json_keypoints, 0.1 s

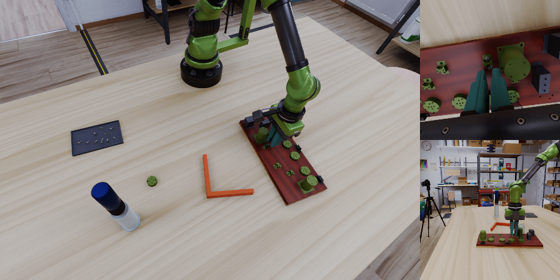R 421 18 45, 0 0 -100, -99 15 0, 10. Camera 622 -380 588, -45 34 -83, 52 85 7
{"arm": {"points": [420.9, 17.5, 165.0, 435.8, 15.5, 45.1, 406.3, 20.0, 45.0]}}

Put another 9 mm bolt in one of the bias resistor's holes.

{"arm": {"points": [421.1, 17.4, 168.0, 436.0, 15.5, 48.0, 406.4, 20.0, 48.0]}}
